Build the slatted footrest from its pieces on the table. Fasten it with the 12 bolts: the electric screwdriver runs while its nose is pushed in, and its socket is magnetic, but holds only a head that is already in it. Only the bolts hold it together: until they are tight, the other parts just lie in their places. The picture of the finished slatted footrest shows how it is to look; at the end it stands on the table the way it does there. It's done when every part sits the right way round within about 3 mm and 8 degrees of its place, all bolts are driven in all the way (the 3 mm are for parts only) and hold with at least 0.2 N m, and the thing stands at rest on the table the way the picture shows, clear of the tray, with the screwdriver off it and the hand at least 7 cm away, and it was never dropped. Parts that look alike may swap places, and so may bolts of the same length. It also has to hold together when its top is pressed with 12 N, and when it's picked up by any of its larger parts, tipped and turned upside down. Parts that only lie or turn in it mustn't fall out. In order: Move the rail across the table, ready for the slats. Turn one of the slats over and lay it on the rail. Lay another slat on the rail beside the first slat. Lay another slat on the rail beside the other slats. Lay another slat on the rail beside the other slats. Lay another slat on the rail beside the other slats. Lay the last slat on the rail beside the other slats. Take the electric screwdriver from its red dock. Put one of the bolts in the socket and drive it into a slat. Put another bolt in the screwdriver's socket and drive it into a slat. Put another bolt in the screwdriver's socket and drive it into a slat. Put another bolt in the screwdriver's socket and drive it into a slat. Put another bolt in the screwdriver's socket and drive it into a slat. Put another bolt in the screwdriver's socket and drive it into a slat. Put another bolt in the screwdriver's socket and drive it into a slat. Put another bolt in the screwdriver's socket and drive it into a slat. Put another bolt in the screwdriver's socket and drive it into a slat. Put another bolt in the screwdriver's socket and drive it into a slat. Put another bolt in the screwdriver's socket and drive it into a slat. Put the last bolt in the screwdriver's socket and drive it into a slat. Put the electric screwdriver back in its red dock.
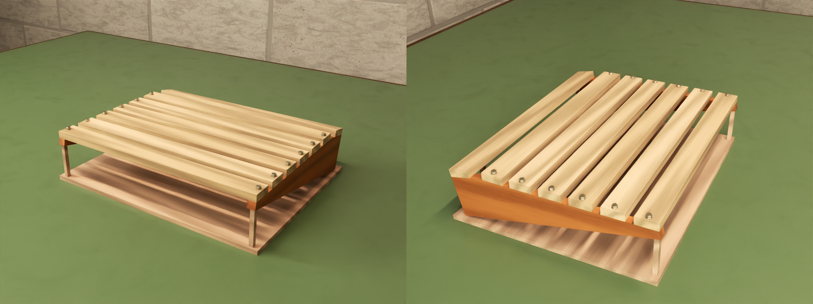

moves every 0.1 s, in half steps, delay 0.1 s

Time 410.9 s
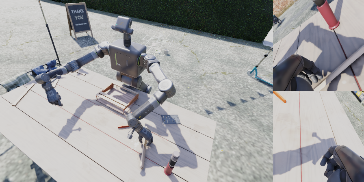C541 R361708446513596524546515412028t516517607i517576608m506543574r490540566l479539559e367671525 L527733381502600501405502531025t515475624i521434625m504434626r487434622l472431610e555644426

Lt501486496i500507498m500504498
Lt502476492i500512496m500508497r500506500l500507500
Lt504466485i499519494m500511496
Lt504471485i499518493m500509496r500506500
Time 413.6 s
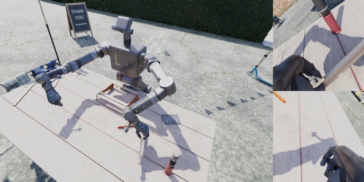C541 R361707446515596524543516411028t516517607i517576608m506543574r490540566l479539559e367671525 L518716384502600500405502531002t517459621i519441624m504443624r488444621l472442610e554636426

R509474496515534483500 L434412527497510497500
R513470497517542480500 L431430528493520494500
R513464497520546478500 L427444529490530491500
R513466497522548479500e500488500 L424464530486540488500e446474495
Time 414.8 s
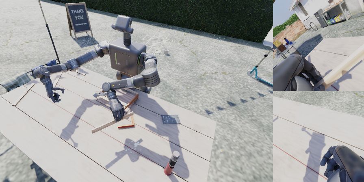C541 R370691445573567516474549417028t516517607i517576608m506543574r490540566l479539559e366670528 L474692398512593466458535584003t515460621i517442624m505443624r488444621l472442610e526623425

R516472500522548477500e494514509 L421486534481556485500t501473486i504524488m500511494r500501500
R513464497520544478500 L420476531479556484500
R513468499517540480500 L421474536479556486500i501522489r500501500
R512486501514530485500 L427486535481556485500r500502499
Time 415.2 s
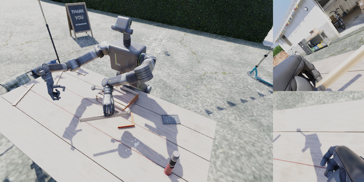C541 R373682443585553496457566438028t516517607i517576608m506543574r490540566l479539559e365671531 L454687404504586448501552586003t515460621i519442624m504443624r488444622l472442610e512616429

R510486500509522490500 L426482533481558485500i500521490
R506490500505512495500 L424482530481556485500i498518491e479492509
L424482530481556485500e491504502
L427482529481556485500i500520490e503514495
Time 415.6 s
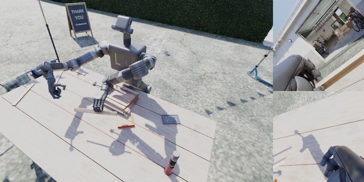C541 R374680443587548488453572448028t516517607i517576608m506543574r490540566l479539559e365672532 L439684410493579439535559573003t514461622i520442624m504443624r487443622l472442610e508614431

L429482528481558485500t503471485i496515493
R504496501 L430482526481558487500i497516493e510510492
Re502494500 L427482527481556487500t505471485i501520490
L427482527481556487500t505471485i498518491e508510494
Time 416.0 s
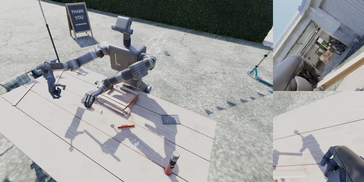C541 R374680443587547488454572449028t516517607i517576608m506543574r490540566l479539559e365672532 L422680416476572435565561544003t513461622i522443624m504443624r487442622l472442610e508615430

L427488529481556485500i498518492
L423476526481558485500t506471485i500520491
L422482530481558485500
L430480526483554487500i495515493e493504502
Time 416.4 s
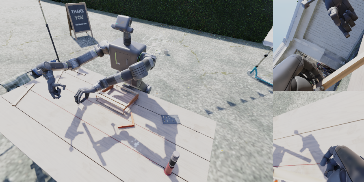C541 R374680443587547488453572449028t516517607i517576608m506543574r490540566l479539559e365671532 L405677422459567438582557507003t514462622i525444624m504443623r487442622l472442610e508615431

L439482522484546488500t505468483i492508496e497516497
L457486514488536491500i493509496
L471484509493524494500t507467483i496518492m501514494l500503500
L488492505497514497500t506469484i496523490
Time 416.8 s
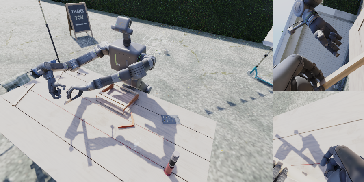C541 R374680443587547488453572449028t516517607i517576608m506543574r490540566l479539559e365672531 L391674428446565446584547472003t515460622i523441625m504443623r487443622l472442610e506616431

L497494503
L502496500t504468483i493519491
L502496500501500502500t505467483i494519491
hold
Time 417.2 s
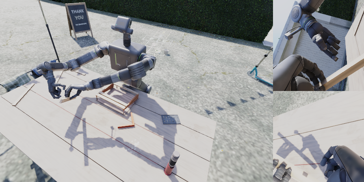C541 R374680443587547488453572449028t516517607i517576608m506543574r490540566l479539559e365672531 L389674429444565448583546468003t516462622i527444624m506444624r487443622l472445610e506616431

Lt505466482
Lt506465482i491516492
Lt506465481i491516492 B494500500
Li492518491 B484501499
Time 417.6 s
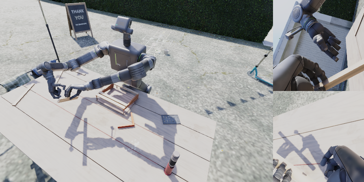C541 R374680443587547488454572449028t516517607i517576608m506543574r490540566l479539559e365672532 L389674429444565448583547468003t515462623i526444624m506444624r487442622l472445610e506617431

L505496503t507466482i495521490 B471503499
Li496522489m499514492 B460504499
B450505498
Lm499513493r501504498 B442506497
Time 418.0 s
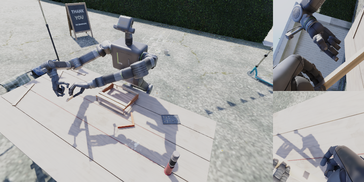C541 R382680454587547488453572449028t516517607i517576608m506543574r490540566l479539559e374672546 L397674440444565449583547468003t517461623i521443625m506444624r488445621l472445610e515616444

Lt504467482 B436506497
Lr500503499 B434506498
Lr500501500 B435506498
B437506498
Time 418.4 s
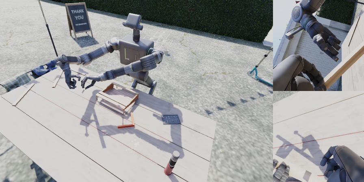C541 R395680475587548487453572449028t516517607i517576608m506543574r490540566l479539559e386672563 L410674460443565449582547467002t518461623i520443625m506445624r488448620l472445610e526617461

B443505498
Lt503467482r500501500 B450505498
B460504498
B471503498
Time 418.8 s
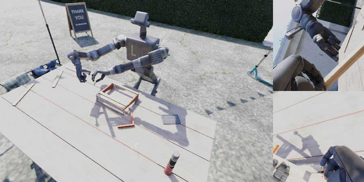C541 R410680497587548486453572449028t516517607i517576608m506543574r490540566l479539559e402672587 L425673483443565449582547467002t518461623i520443625m506445624r488447620l472445610e542617484

Lr500502499 B483501499
Li499523488
hold
Lt502467482r500501500
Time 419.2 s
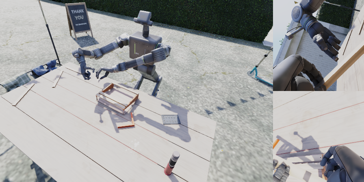C541 R413680503587548486452572449028t516517607i517576608m506543574r490540566l479539559e405672591 L428673488443564449582547467002t518461623i521443625m506445624r488448620l472445610e544617487

Li498522489
Li497522489
Lr500503499
Li499523488
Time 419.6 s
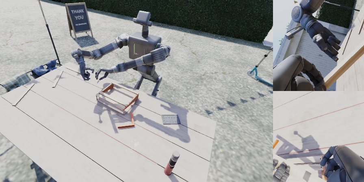C541 R412680502587547486453572449028t516517607i517576608m506543574r490540566l479539559e405672590 L427674487443565450582547467002t518461623i520443625m506445624r488448621l472445610e544617487

Li498523489
Lr501503499
Li497522489
hold
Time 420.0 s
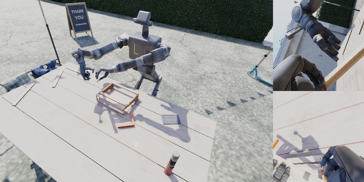C541 R412680502587547486453572450028t516517607i517576608m506543574r490540566l479539559e405672591 L427674487443565450582547467003t518462623i522443625m506445624r488448621l472445610e544617487

hold
Lt501467482i498523488
hold
hold
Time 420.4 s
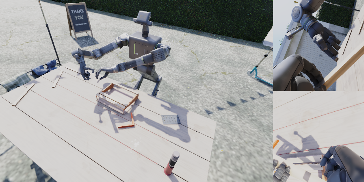C541 R413680502587547486453572449028t516517607i517576608m506543574r490540566l479539559e405672591 L427674487443565450582547467003t518462623i522443625m506445624r488448621l472445610e544617487

Li497522489
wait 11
Lr500504498
Lt500467482
hold
hold
hold
hold
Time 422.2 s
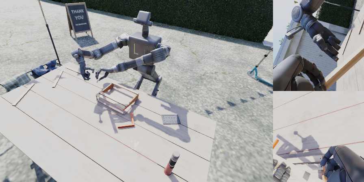C541 R413680502587547486453572449028t516517607i517576608m506543574r490540566l479539559e405672591 L427674487443565450582547467003t518462623i523443625m506445624r488448621l472445610e544617487

hold
Lr501504498
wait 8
Li497523489
hold
hold
Lt500467482i499524488r501503499
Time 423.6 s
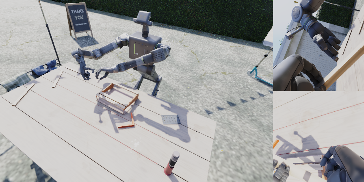C541 R413680502587547486453572449028t516517607i517576608m506543574r490540566l479539559e405672591 L427674487443565450582547467003t517462623i520443625m506445624r488449620l472445610e544617487

hold
Lr500502500
Lr500502499
hold
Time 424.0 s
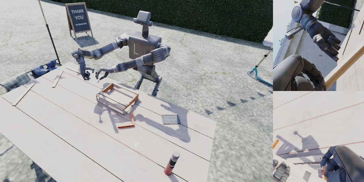C541 R413680502587547486453572449028t516517607i517576608m506543574r490540566l479539559e405672591 L427674487443565450582547467003t517462623i521443625m506445624r488448621l472445610e544617487

Lt499467482r501504498
Lr501503499
hold
Lr500502499
hold
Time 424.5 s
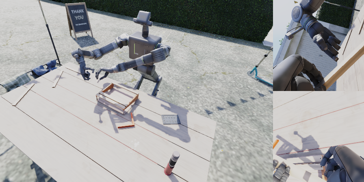C541 R413680502587547486453572449028t516517607i517576608m506543574r490540566l479539559e405672591 L427674487443565450582547467003t517462623i521443625m506445624r489448621l472445610e544617487

hold
Lr500503499
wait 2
R504498501
R510502500500500502500 Lr501504498
R519506499499498506500
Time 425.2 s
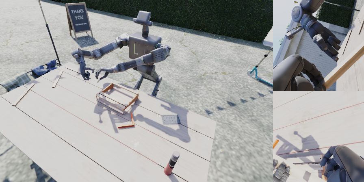C541 R413680502587548486452572449028t516517607i517576608m506543574r490540566l479539559e405672591 L427674487443565450582547467003t517462623i521443625m506445624r488448621l472445610e544617487

R530512495498498510500
R539518491497496512500 Lr500502499
R548524491497496512500
R548524491498498510500
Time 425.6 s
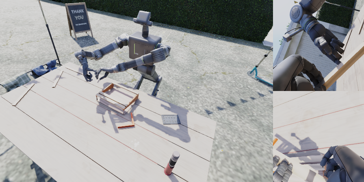C541 R419685500583554487449568447028t516517607i517576608m506543574r490540566l479539559e406675591 L427674487443565450582547467003t517462623i521443625m506445624r488448621l472445610e544617487

R543522494 Lr500503499
R532516496 Lt499467482
R521508499500498502500
R512504501 Lr501504498
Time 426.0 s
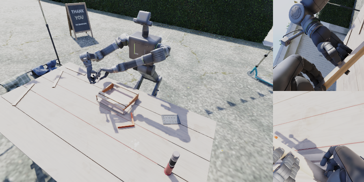C541 R425689499582556487447566447028t516517607i517576608m506543574r490540566l479539559e407678591 L427674487443565450582547467003t517462623i521443625m506445624r488448621l472445610e544617487

hold
Lm498511494
Lr500502499
Rt500504500i500496500 Lm499510495
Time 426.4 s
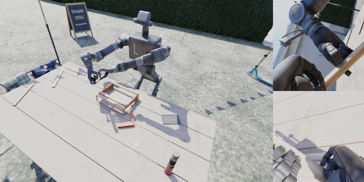C541 R426689499582556488447565446028t516517607i517576608m506543574r490540566l479539559e407678591 L427674487443565450582547467002t517462623i521443625m503446624r489448621l472445610e544617487

Rt500505500i500495500 Lt499467482m501507497
Ri500495500 Lm502506497r500503499
Rt500503500i500496500 Lm501507496
Lm501508496r501505498
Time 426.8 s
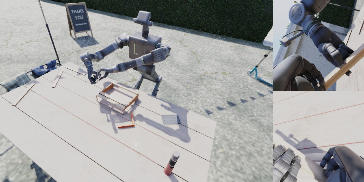C541 R426689499582556488447565446020t516522607i517571608m506543574r490540566l479539559e407678591 L427674487443565450582547467003t516461623i521443625m503445624r488447621l472445610e544617487

Lm501509496r501506497
Rt500499499i500498499
Rt501502499i501496498m500500498r500501498l500501499 Lr501505498
Rt501504499i501493498m500500497r500500497l501500497
